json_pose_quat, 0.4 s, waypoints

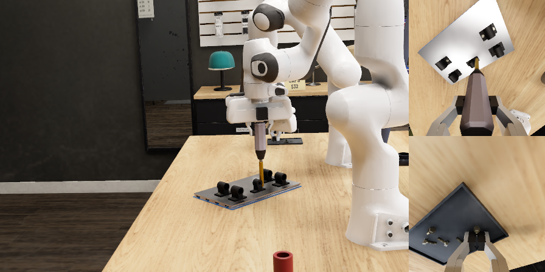R 314 -706 17, 0 1 -100, 80 -61 0, 3. L 353 0 201, 0 -1 -100, -97 -24 0, 33. Camera 285 1829 600, 13 -97 -22, -99 -12 -5
{"right": {"position": [0.314, -0.706, 0.017], "rotation": [0.003, -0.896, -0.444, -0.001], "gripper": 0.003}, "left": {"position": [0.353, 0.000, 0.201], "rotation": [0.005, 0.788, -0.615, 0.002], "gripper": 0.033}}

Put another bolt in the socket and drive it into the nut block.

{"right": {"position": [0.315, -0.704, 0.049], "gripper": 0.000}, "left": {"position": [0.353, 0.000, 0.198], "rotation": [0.005, 0.788, -0.615, 0.003], "gripper": 0.023}}
